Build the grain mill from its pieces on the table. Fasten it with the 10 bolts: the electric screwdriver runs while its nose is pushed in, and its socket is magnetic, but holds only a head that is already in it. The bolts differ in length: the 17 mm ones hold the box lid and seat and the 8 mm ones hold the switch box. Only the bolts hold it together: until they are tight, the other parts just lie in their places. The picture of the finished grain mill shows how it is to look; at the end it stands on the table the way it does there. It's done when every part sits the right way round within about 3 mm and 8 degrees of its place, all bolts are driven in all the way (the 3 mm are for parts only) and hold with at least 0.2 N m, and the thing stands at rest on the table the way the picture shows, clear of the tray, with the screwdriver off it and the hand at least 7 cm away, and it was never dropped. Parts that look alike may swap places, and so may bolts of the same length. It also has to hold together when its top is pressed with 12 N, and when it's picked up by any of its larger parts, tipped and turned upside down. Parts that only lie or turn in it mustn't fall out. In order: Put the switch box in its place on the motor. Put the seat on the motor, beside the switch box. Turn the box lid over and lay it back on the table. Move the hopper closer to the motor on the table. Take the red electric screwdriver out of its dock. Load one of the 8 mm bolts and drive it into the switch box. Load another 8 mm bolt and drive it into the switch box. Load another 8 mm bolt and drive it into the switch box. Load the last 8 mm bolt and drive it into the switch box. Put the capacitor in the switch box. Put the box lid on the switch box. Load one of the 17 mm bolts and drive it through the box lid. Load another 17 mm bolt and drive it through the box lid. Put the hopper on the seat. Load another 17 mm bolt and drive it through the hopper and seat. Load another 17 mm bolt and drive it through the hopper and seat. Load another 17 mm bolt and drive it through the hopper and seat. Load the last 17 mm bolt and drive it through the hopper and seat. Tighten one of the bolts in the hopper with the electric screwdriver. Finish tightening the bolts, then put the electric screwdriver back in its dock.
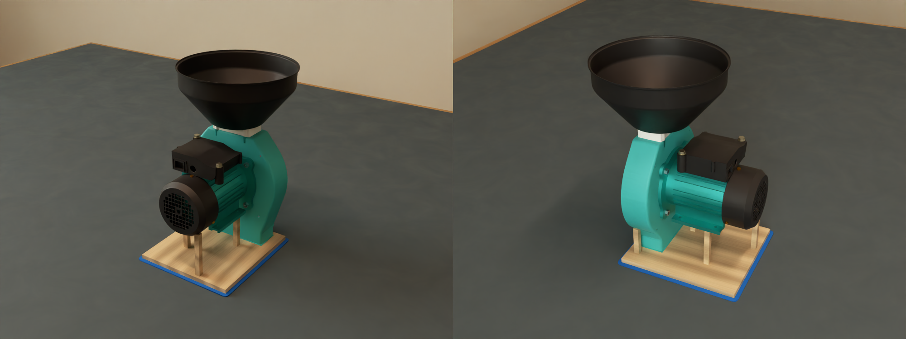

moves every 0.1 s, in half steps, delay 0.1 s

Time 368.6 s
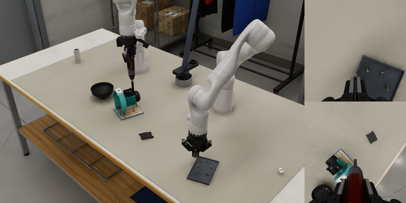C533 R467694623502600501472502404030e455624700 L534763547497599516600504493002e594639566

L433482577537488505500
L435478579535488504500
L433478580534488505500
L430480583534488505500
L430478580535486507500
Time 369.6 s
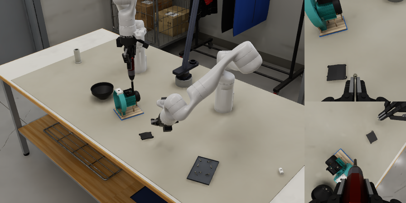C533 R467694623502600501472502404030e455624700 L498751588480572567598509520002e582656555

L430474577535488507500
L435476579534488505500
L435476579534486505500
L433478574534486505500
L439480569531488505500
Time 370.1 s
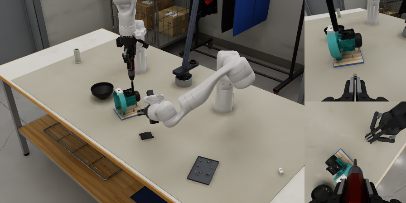C533 R467694623502600501472502404030e455624700 L480744608469547583594505532002e576669550

L446484562527490504500
L457486544521490504500
L467490537517492503500
L480494520511494503500
L492498509
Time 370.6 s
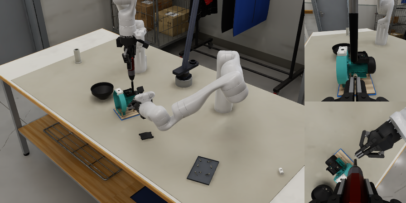C533 R467694623502600501472502404030e455624700 L468740621462529588592500540002e570682546

hold
hold
hold
hold
hold
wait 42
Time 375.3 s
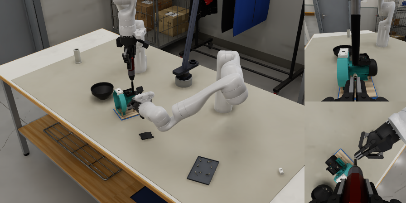C533 R467694623502600501472502404030e455624700 L468740621461527588591500541002e570684546

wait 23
L500498500
L500494500
L500490500
L501486499
L501484499
L501482499
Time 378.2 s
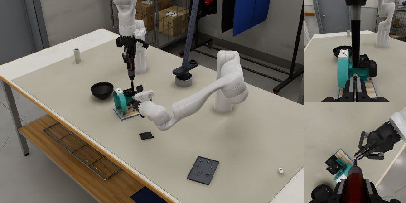C533 R467694623502600501472502404030e455624700 L468739621461527588591500541002e571683546

R500498500500502500500 L500482500
L501484499
R501498499500504500500 L500488500
R501500499500510500500 L500492500
R500500500500518500500
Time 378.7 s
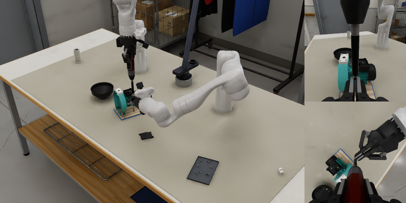C533 R467694623502600501471502404030e455624700 L468734621461527588591500541002e572680547

R500500500500524500500
R500500500500528500500
R500500500500532500500
R500500500500536500500
R500500500500536500500
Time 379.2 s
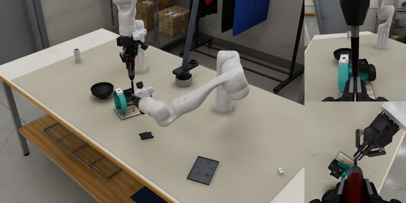C533 R467694623502600501450502413030e456624700 L468734621461528588591500540002e572679547

R500500500500536500500
R501500501500536500500
R501500501500536500500
R500500500500536500500
R500500500500536500500
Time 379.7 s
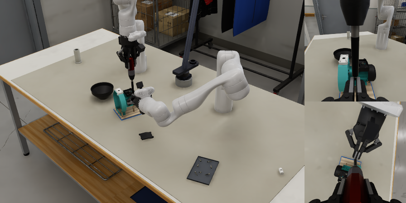C533 R467694624502600500425502434030e458624700 L468734621461527588591500540002e571680547

R500500500500536500500
R500500500500536500500 L500498500
R500498500499536499500
R500498500500536500500
R501498499500534500500
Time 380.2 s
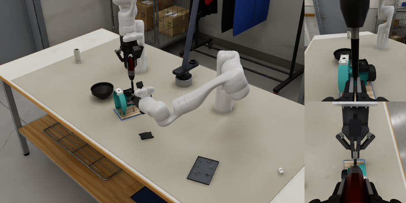C533 R467695624502600500407502462030e459623701 L468734621461527588591500541002e572679547

R501498499500532500500
R500498500499524499500 L499498501
R501498501500516500500
R503498500500506500500 L500496500
R501500499500498500500 L500496500
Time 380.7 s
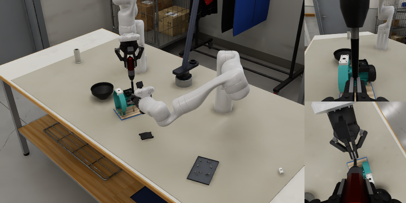C533 R467694624502600499401502486030e461623701 L468734621461527588591500541002e572679547

R500500500499494499500
R500502500499494499500
R500502500
R500502500500498500500
hold
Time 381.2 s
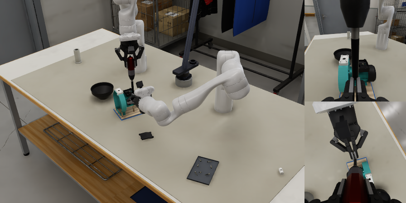C533 R467694624502600499401502484030e461623701 L468733621461528588591500541002e572679547

hold
L500498500
hold
Le515534490
hold
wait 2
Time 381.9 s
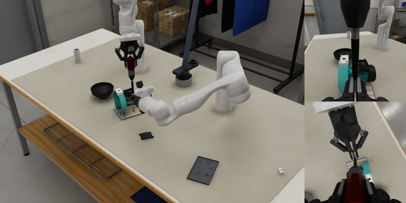C533 R467694624502600499401501483030e461623701 L468734621461528588591500541002e573683546

hold
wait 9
L500498500500500500507
hold
L500500500501500501514
L500500500501500501503
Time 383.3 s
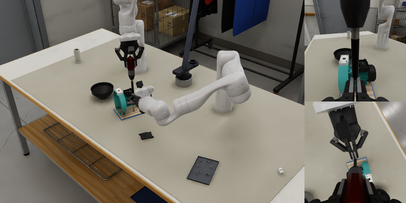C533 R467694624502600499401501483030e461623701 L468733621461528588591500541002e573683546

L501504499500500500490
hold
hold
hold
L500500497
